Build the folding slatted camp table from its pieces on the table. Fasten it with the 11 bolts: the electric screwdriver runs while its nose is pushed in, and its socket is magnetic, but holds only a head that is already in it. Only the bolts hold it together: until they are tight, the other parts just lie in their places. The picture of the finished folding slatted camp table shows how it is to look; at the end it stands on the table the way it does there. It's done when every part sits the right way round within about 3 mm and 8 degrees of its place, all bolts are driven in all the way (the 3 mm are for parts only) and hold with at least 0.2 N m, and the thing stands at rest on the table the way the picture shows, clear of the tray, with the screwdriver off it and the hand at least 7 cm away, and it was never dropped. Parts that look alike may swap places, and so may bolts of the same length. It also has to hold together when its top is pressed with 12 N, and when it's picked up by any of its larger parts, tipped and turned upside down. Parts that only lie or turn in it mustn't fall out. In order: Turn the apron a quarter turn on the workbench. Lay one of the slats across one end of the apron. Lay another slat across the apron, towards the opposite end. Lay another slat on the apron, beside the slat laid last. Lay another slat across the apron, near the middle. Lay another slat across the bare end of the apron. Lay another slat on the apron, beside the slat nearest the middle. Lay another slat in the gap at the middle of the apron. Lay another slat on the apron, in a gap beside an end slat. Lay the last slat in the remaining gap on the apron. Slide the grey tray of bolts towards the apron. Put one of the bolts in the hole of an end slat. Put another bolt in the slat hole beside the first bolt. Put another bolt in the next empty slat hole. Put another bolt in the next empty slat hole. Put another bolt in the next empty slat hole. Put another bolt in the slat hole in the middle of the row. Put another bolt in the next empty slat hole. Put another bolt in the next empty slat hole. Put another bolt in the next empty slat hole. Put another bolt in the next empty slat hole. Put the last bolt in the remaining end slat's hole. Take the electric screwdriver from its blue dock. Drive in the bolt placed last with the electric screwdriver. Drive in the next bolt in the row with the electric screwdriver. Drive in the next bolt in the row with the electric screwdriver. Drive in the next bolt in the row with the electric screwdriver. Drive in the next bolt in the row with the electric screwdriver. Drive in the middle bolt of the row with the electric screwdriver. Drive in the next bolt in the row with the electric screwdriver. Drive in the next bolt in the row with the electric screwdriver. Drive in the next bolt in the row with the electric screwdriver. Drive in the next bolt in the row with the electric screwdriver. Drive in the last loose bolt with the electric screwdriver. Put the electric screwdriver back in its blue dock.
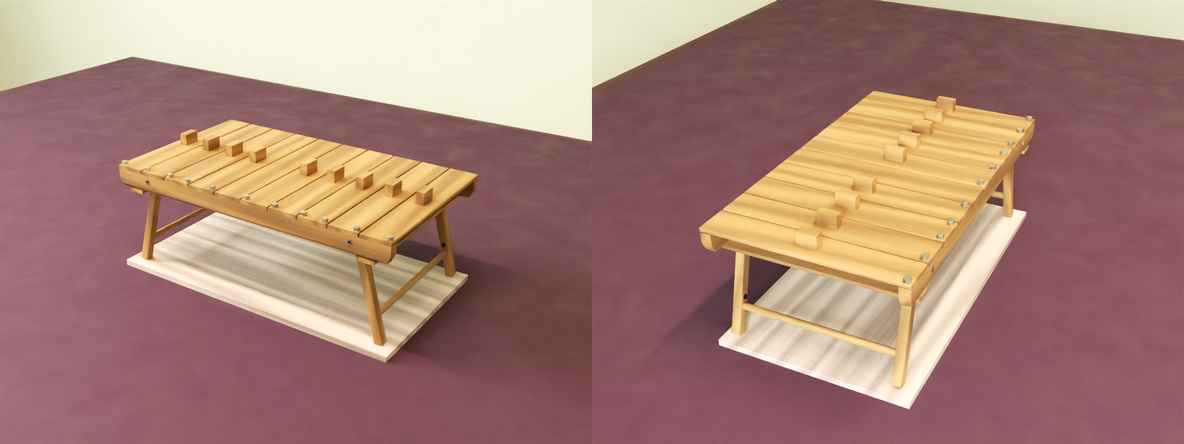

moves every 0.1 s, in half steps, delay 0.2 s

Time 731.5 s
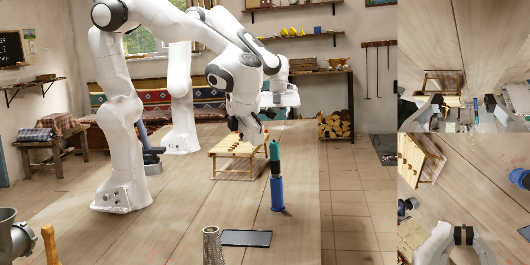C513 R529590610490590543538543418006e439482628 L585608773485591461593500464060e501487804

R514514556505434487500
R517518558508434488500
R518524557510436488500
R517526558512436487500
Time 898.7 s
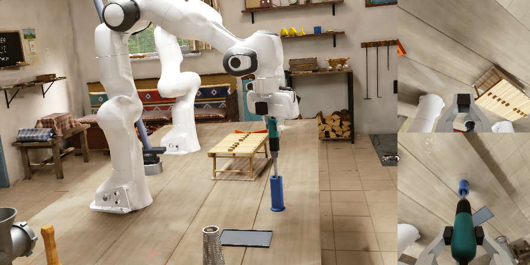C513 R552582593502600502551501414031e447484628 L578582780500600500527500404000e475482818

R500552500
R500540500
R500526500
R500514500
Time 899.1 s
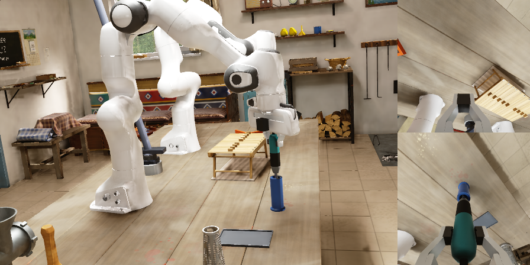C513 R552595593502600502551501414031e453486627 L578582780500600500527500404000e475482818

R500506500
R500504500
R500504498
hold
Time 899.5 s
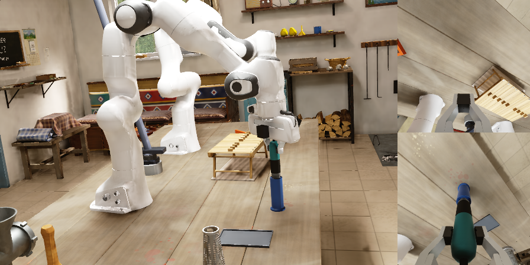C513 R552599593502600502551501414031e455486627 L578582780500600500527500404000e475482818

hold
R500500500
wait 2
R500502500500500500525
hold
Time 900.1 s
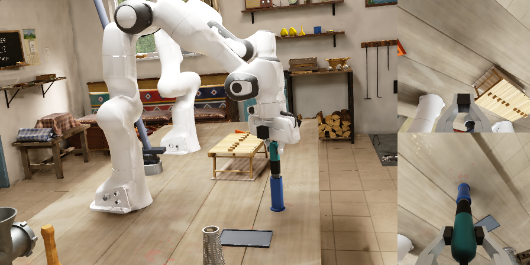C513 R551599593502600502551501414031e456487627 L578582780500600500527500404000e475482818

hold
hold
hold
hold
R500498500
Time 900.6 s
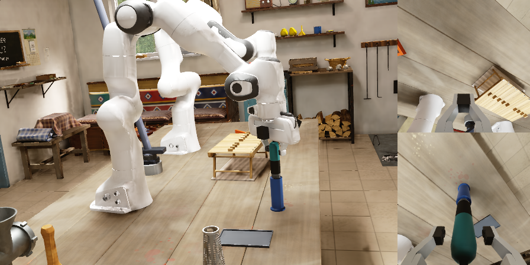C513 R551600593502600502551501414055e456487626 L578582780500600500527500404000e475482818

R500488500
R500472500
R502448498
R502430498
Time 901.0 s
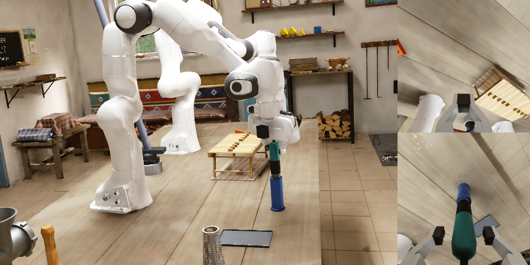C513 R551599593502600502551501414056e455486627 L578582780500600500527500404000e475482818

R500420500
R498426502
R500444502
R500466500
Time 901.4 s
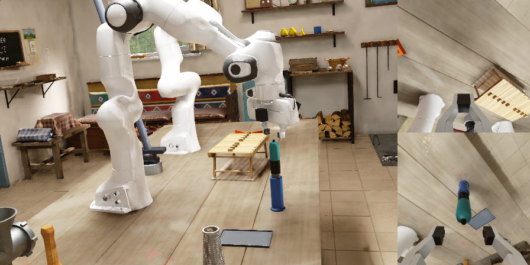C513 R551586593502600502551501414056e448484628 L578582780500600500527500404000e475482818

R500486500
hold
hold
R500500500
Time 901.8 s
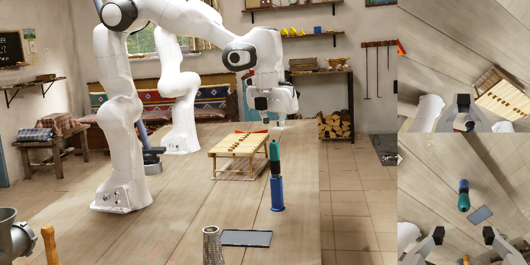C513 R551577593502600502551501414056e445483628 L578582780500600500527500404000e475482818

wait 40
L500500500500500500540
L500500500500500500540
L500500500500500500540
L500500500500500500540
L500500500500500500538
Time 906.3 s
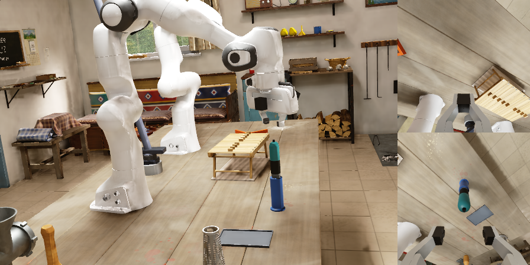C513 R551577593502600502551501414056e445483628 L578582780500600500527500404003e475482818

hold
hold
hold
hold
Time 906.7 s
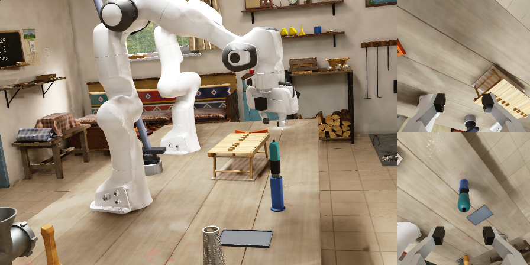C513 R551577593502600502551501414056e445483628 L578582780500600500527500404055e475482818

hold
hold
hold
hold
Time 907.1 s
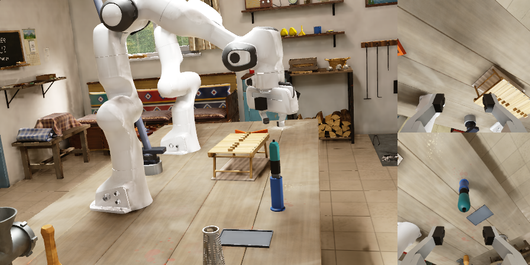C513 R551577593502600502551501414056e445483628 L578582780500600500527500404055e475482818

hold
hold
hold
hold
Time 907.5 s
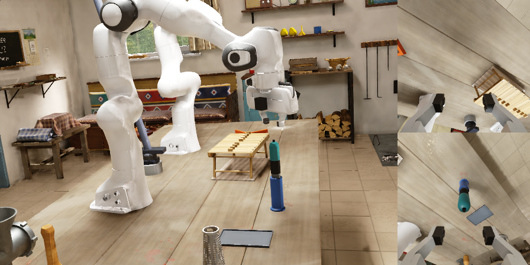C513 R551577593502600502551501414056e445483628 L578582780500600500527500404055e475482818

done
